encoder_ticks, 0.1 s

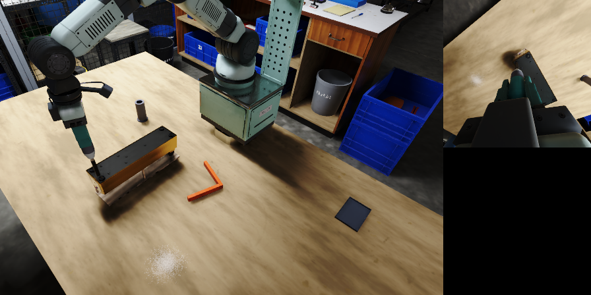R joints 0 43 -3 73 3 63 17, 584 -46 284, 0 0 -100, -34 -94 0, 32. Camera 754 585 790, -55 -48 -68, -69 72 4
2046,2542,2013,2883,2077,2770,2240,32

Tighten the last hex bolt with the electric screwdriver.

2043,2534,2013,2904,2077,2756,2242,1
